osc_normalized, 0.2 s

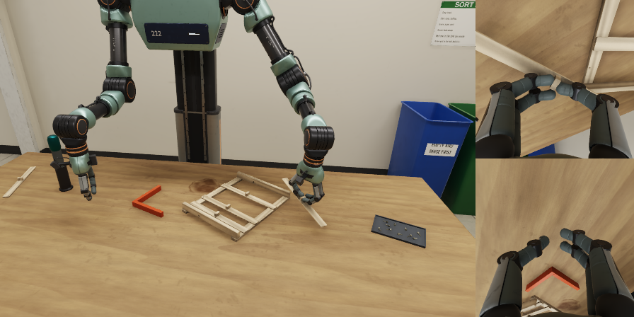R 458 -227 69, -3 1 -100, -90 -43 2, 16, tips 0 -17 145, 12 16 147, -12 16 147. L 368 475 55, -14 -7 -99, -55 -83 14, 1, tips 0 10 129, 12 -9 131, -12 -5 129. Base. Camera 1240 361 605, -90 -11 -43, -13 99 1

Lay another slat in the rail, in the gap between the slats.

[0.000, 0.000, 0.000, 0.000, 0.000, 0.000, 0.73, 0.000, 0.000, 0.000, 0.000, 0.000, 0.000, 0.000, 0.000, 0.000, -0.003, -0.002, 0.012, 0.000, 0.000, 0.000, 1.00, 0.000, 0.000, 0.000, 0.000, 0.000, 0.000, 0.000, 0.000, 0.000, 0.000, 0.000, 0.000]
